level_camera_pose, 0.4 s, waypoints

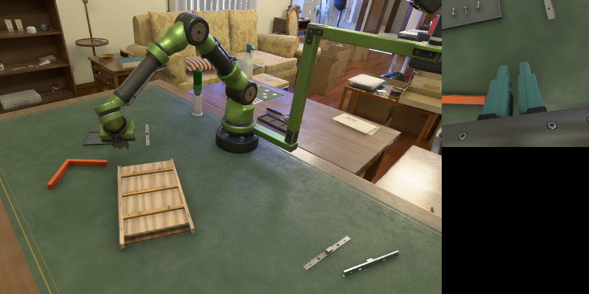R -298 501 793, -11 81 58, 98 0 19, 13. Camera 1331, 3 53 85, 100 -5 0
R425625448489581558598500519013

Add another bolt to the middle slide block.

R408632465489550586599500513013
